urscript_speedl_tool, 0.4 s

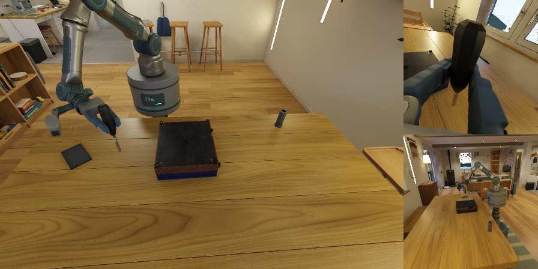R -333 436 515, 75 23 -62, -63 -1 -77, 31. Base. Camera 1467, 1 67 75, 100 -2 0

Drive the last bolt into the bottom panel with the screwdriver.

speedl(in_tool([-0.063, 0.102, -0.115, -0.65, -0.10, 0.23]), a=5)
rq_move(254)
set_base([0.000, 0.000, 0.000])
